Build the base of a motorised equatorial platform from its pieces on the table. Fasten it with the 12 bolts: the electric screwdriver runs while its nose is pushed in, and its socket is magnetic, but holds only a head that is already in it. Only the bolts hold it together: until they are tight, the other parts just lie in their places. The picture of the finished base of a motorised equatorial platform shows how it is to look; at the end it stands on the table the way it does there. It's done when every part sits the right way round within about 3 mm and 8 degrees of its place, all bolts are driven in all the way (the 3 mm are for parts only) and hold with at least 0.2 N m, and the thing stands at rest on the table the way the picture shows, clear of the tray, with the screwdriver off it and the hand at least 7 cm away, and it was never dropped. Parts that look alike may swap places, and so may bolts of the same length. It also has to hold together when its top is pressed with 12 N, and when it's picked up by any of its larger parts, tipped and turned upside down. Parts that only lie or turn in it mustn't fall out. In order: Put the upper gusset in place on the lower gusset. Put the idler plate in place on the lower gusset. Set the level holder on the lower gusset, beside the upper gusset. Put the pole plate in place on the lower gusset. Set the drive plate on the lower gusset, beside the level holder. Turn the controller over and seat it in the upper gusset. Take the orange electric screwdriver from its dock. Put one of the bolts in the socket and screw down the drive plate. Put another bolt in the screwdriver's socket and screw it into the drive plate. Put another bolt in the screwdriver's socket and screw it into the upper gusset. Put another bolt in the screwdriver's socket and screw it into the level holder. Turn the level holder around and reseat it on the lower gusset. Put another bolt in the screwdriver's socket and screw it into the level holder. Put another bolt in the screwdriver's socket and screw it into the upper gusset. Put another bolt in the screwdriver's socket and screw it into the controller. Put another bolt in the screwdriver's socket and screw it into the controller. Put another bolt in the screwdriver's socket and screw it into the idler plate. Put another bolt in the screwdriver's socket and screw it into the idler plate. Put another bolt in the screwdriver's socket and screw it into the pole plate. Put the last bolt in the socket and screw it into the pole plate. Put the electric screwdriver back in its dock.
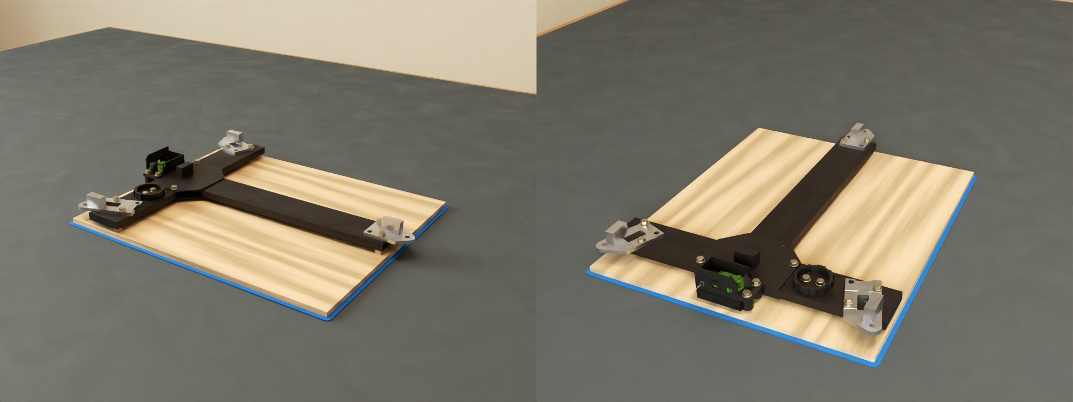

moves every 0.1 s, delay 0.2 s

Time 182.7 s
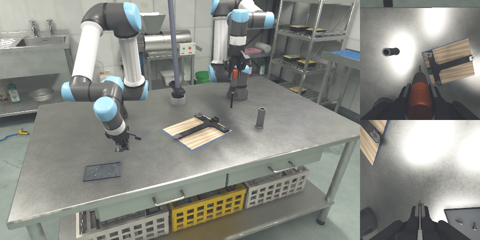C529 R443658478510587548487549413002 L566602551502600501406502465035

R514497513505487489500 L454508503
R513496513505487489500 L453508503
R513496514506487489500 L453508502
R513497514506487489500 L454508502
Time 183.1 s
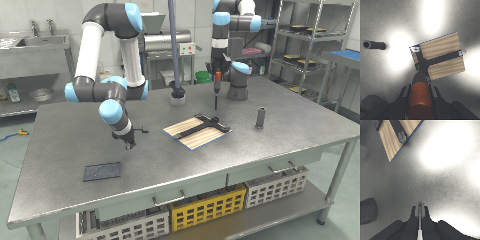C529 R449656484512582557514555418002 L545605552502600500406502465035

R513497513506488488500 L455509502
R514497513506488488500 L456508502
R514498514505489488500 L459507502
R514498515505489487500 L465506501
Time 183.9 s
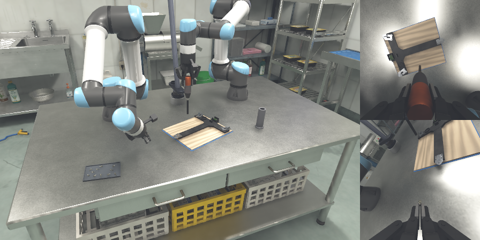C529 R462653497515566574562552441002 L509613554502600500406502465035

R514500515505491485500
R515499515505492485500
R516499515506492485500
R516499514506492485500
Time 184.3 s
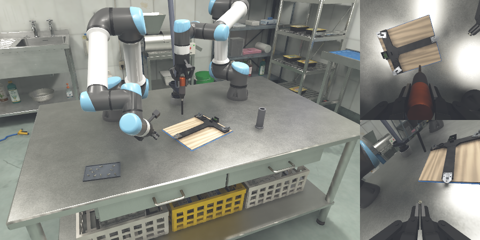C529 R468653503516557581580540456002 L503613554501600500406501465035

R515499514505492485500
R515500515505492485500
R514501515505492485500
R513501514505493487500
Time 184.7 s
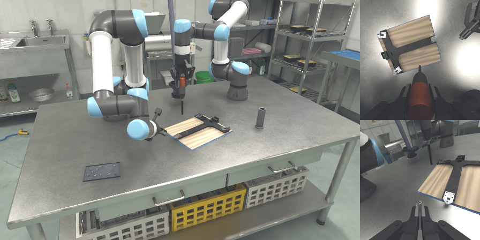C529 R475652510517546587592523469002 L503613554501600500406501465035

R512500512504495489500
R508500508503496492500
R504500505502497495500
hold
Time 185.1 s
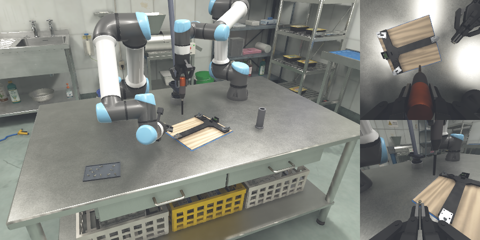C529 R481653516516537592598505481002 L503613554501600500406501465035

hold
R500500500
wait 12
L500496500
L500489500
L497482494500503500500
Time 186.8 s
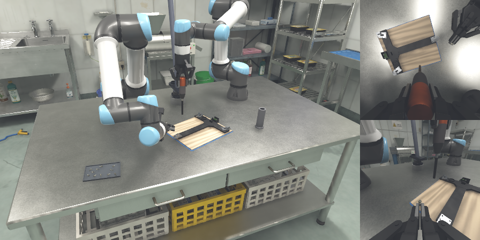C529 R482653517515534593599501483002 L503613554501600500406501465035

L490480482500508500500
L483482472501514500500
L476486464500519500500
L473490460500521500500
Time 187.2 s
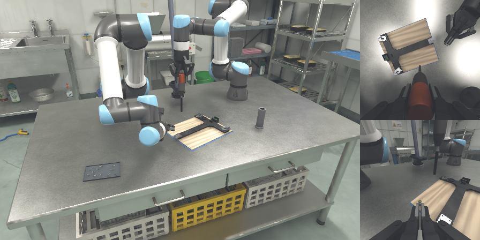C529 R482653517515534593599501483002 L501607550501600500405501470035

L474493459500522500500
L477495460499521501500
L478495463499520501500
L482497470500516500500
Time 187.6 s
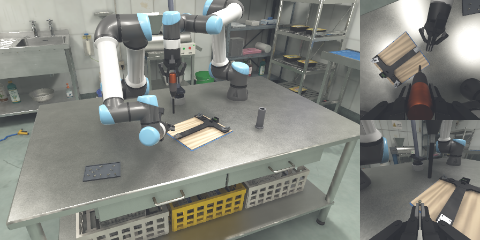C529 R482653517515534593599501483002 L491602533501600501400501501035

L489501481500510500500
L495503490499505501500
L498501496499502501500
hold
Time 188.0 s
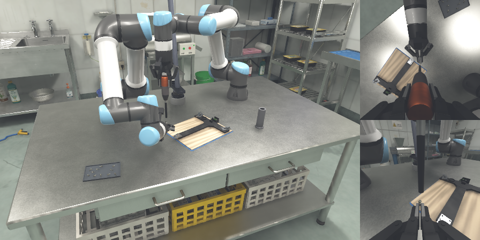C529 R482653517515534593599501483002 L483602520501600501403501525035

hold
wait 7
L500500500
L501502501
L501504502
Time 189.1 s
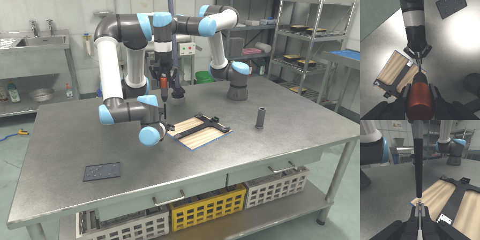C529 R482653517515534593599501483002 L482602519500600500404500527035

L501505501
L500505500
L500504500
L500503500
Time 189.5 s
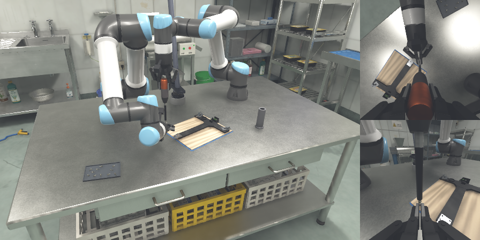C529 R482653517515534593599501483002 L483605520500600500404500527035

hold
hold
hold
L500499500
hold
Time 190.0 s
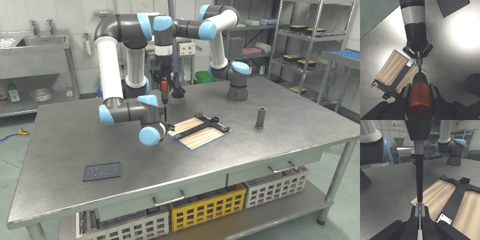C529 R482653517515534593599501483002 L483606520501600500404501527035

hold
L500500500
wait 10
L500500500500496500500
L500500500500479500500
L500500500500462500500
L500500500500456500500
L500500500500457500500
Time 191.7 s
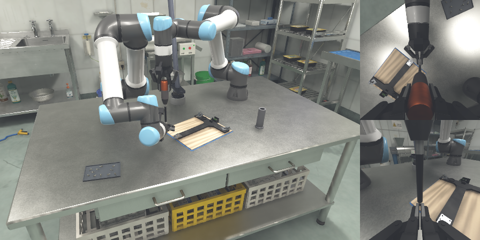C529 R482653517515534593599501483002 L483606520501600500401501512035

R500499500 L500500500500473500500
hold
L500500500500508500500
L500501500500517500500
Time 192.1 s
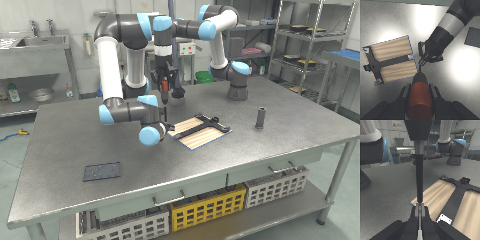C529 R482653517515535593599501483002 L483606520501600500410501457035

L500501500499507500500
L500501500500493500500
hold
L500501500500501500500
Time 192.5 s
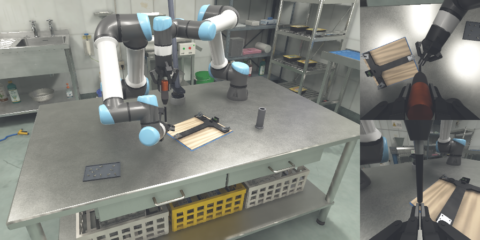C529 R482653517515535593599501483002 L483606520501600500405501468035

L500501500499504500500
hold
hold
hold
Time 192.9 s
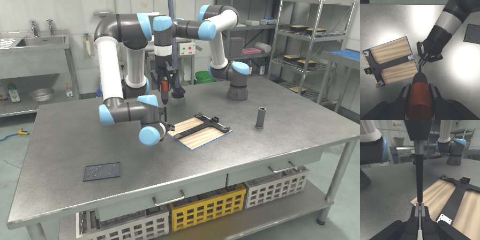C529 R482653517515535593599501483002 L483606520501600500406501465035

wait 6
L500500500500492500500
L500500500500475500500
L500500500500461500500
L500500500500455500500
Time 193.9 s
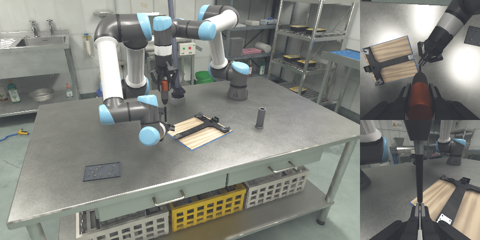C529 R482653517515535593599501483002 L483606520501600500410501456035

L500498500500459500500
L500499500500476500500
L500499500500495500500
L500499500500511500500
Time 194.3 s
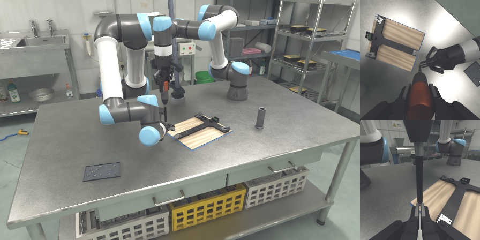C529 R482653517515534593599501483002 L483606520501600500452501412035

L500499500500517500500
L500499500500504500500
L500499500500491500500
L500499500500495500500
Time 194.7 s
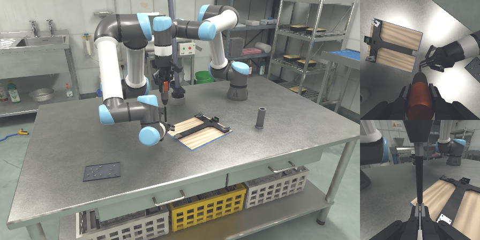C529 R482653517515534593599501483002 L483606520501600500441501419035

L500499500500502500500
L500499500500503500500
hold
hold
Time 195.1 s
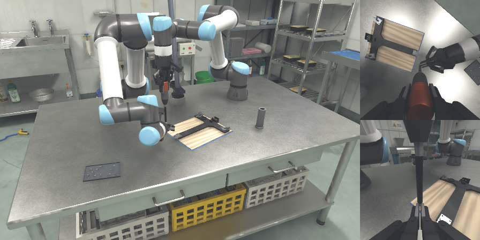C529 R482653517515534593599501483002 L483606520501600500445501416035

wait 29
R500500500500500499514
R500500500500500499509
hold
L499500500
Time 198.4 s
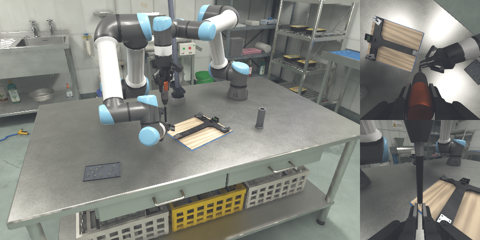C529 R482653517515534593599500483021 L483606520501600500445501417035

hold
L500499500
hold
R499499495 L501495501
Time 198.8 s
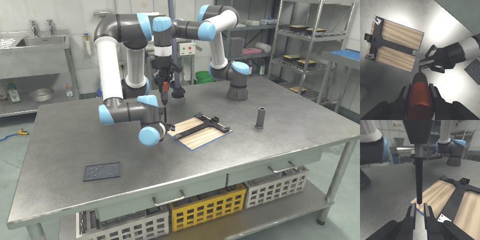C529 R482653517516534593599500483015 L482607520501600500445501417035

R498496487 L502490503500501500500
R494495480497498497500 L509489509500503500500
R487497474492494492500 L518493518500506500500
R482501472487491486500 L525497526500509500500
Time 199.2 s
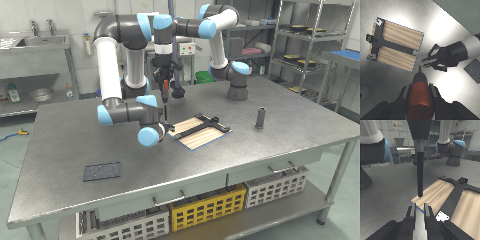C529 R481651513515535592599499484015 L483604521501600500444501417035

R478505472482489481500 L530499532500511500500
R476507473480487479500 L532499535500512499500
R476507473479485480500 L533497535500512499500
R476507473479485481500 L531497534501511499500
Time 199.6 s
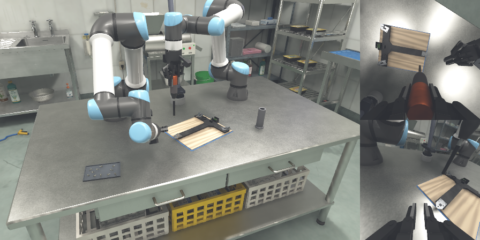C529 R472653501513551585597474501015 L495603533500600500432500426035

R475507473479483482496 L530498535501511500500
R474509474478482484500 L530500535500511499500
R475509474478481486500 L530501534500511499500
R475508472478479488500 L531500534501512499500
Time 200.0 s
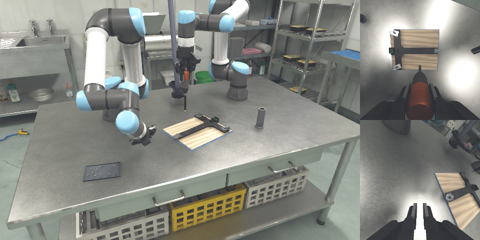C529 R463656491512569572584455529012 L507603547500600500422500438035

R474507470478479490500 L532498532501512500500
R474506469477478491500 L532498532500511500500
R474506468477477493500 L532500531500510499500
R473506469478476496500 L524506525501508499500
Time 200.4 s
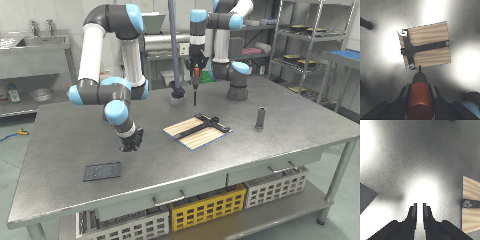C529 R450660476509588547557457570011 L523603563500600500411500455035

R472508470479476499500 L514513515501505499500
R473508473479477500500 L507518507500503499500
R477507477481480500500 L502520502
R482504482485484501500 L500520501
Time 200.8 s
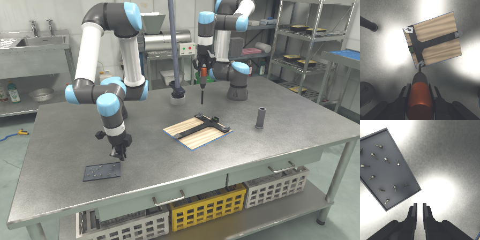C529 R438663462503598520525480595011 L532607573500600500407501464035

R487503487490489501500 L500520501
R493501492494494501500 L500517501
R497501497 L500514500
R499500499499499500500 L500509500
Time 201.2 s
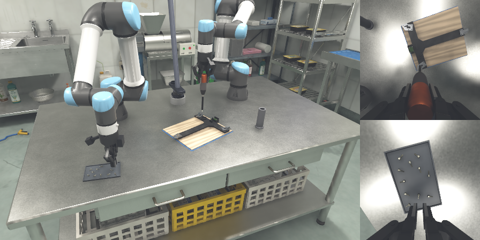C529 R431664455500600502504498600011 L533617573501600500406501465035

hold
hold
hold
hold
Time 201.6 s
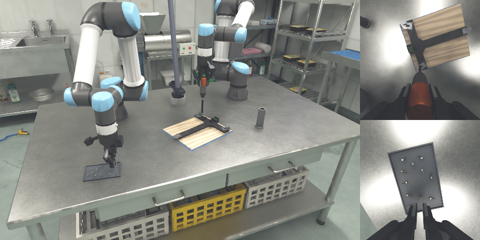C529 R430664454500600500502500600011 L532620573501600500406501465035

hold
hold
hold
hold
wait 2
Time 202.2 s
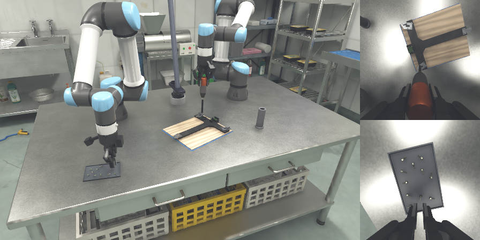C529 R430664454500600500502500600011 L532620573501600500406501465035

hold
hold
hold
hold
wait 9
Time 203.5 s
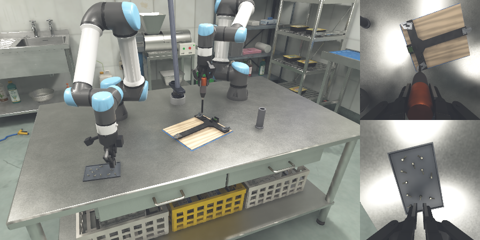C529 R430664454500600500502500600011 L532620573501600500406501465035

hold
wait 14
R501501501
R501505501 L499500501
R501509501 L499502501
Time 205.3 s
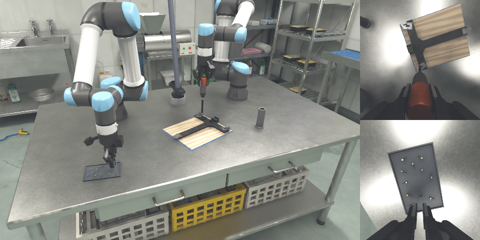C529 R430664454500600500502500600011 L532620573501600500406501465035

R500511501 L500502501
R500511501 L500502500
R500509500 L500501500
R500506500 L500501500
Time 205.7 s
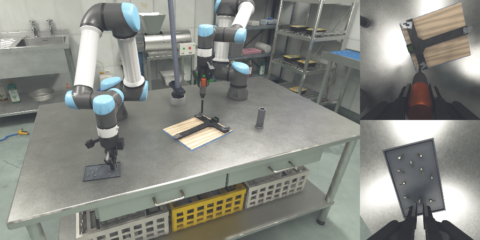C529 R431668455500600500502500600011 L532621574501600500406501465035

R500503500 L500501500
R500501500499500500503 L500502500
R500500500500500500503
R500500500500500500493 L500501500
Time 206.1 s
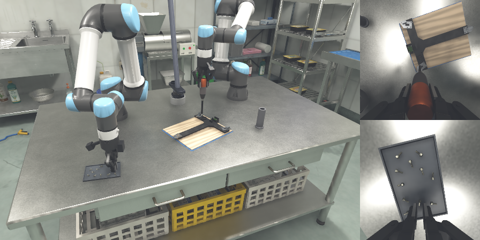C529 R431671455500600500502500600012 L532622574501600500406501465035

hold
R500500500500500500497
hold
hold
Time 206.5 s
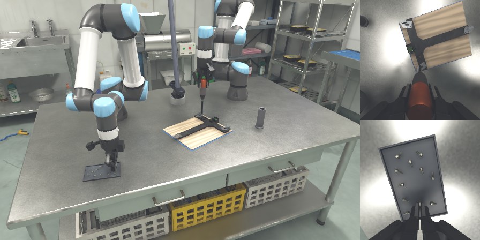C529 R431671455500600500502500600003 L532623574501600500406501465035

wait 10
R500499500
R500493500 L500501500
R501486500500501500500 L500503500
R505481505504504500500 L500504500
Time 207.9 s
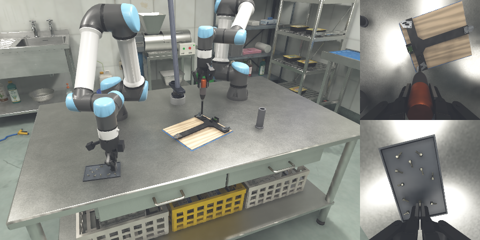C529 R431670455500600500502500600002 L532623574501600500406501465035

R509482512508507500500 L500504500
R513488516510510500500 L500504500
R515493518512512500500
R516495519514513500500
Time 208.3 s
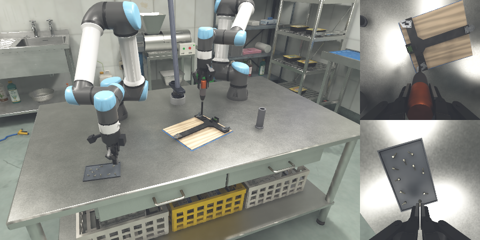C529 R433663458500600507510493599002 L532624574501600500406501465035

R516496520514514500500 L500503501
R517496520514514500500
R517495520514513500500
R516495520513513501500 L500503500
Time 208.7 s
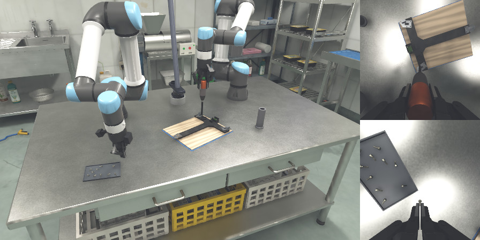C529 R440661467503597525530475592002 L532625574501600500406501465035

R516496519513513502500
R516496519514512503500
R516496519514512504500
R516496519514512505500 L500503501
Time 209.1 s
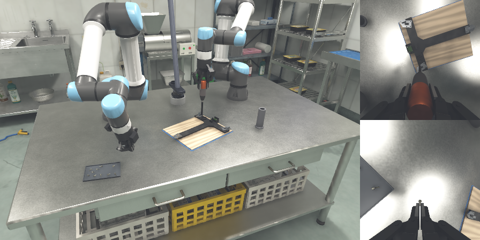C529 R447659475507591540545461580002 L532625574501600500406501465035

R516496518514511506500
R515496518514511507500 L500503500
R514495518514511507500
R514496518514510507500
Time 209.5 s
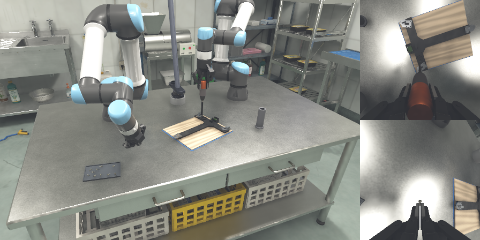C529 R454656484509581558564451559002 L532625574501600500406501465035

R515496517513510507500 L501504501
R515496517513510507500
R514496517514510508500
R514497517513510509500 L500503500
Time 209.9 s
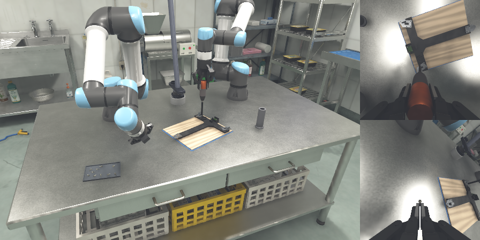C529 R461654492510569571577449538002 L532625574501600500406500465035

R514498517513509510500
R514499517513508510500
R514500516513508510500
R514500516512508511500
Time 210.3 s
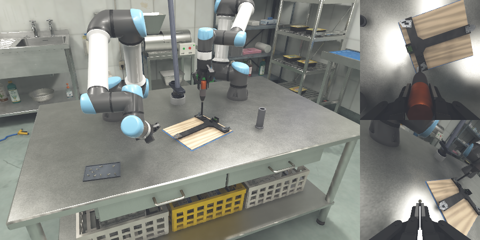C529 R467653500512556582588456517002 L532625574501600500406501465035

R513500516512507512500
R513500516512506512500 L500504501
R513501515513506512500
R513501515512506512500
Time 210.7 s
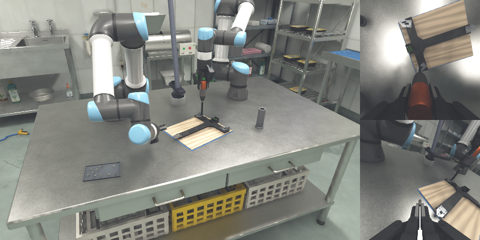C529 R473653507513542590596471500002 L532625574501600500406501465035

R513502515512505512500 L500503500
R512501514511505510500
R510501512509505509500
R507500508506503506500
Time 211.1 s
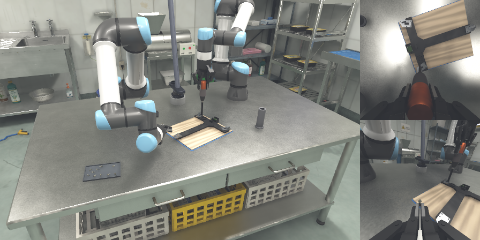C529 R479653514514528595599491488002 L532625574501600500406501465035

R504500505504502504500
R502500502
hold
R500500500501500500500
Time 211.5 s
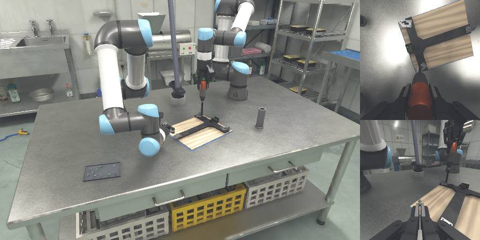C529 R482653517516521596599501484002 L532626574501600500406501465035

R500500500
R500500500500500500500
R500500500
hold
